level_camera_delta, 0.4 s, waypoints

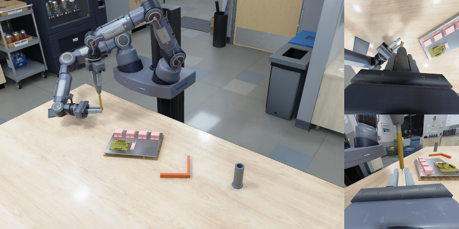R -402 910 1457, 100 0 -4, -4 0 -100, 17. L -393 741 1452, -3 100 -1, 68 1 -73, 31. Base. Camera 1007, -1 54 84, 100 2 0

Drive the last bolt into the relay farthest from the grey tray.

R496500501500500500500 L500497500500500500469 B500500500
